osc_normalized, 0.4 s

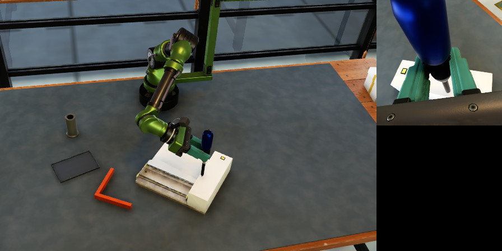R 522 51 193, 30 83 -47, 94 -34 0, 29. Camera 1477 -307 1243, -70 21 -68, 23 97 7

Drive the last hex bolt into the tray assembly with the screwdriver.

[-0.001, 0.000, -0.016, 0.000, 0.000, 0.000, 1.00]
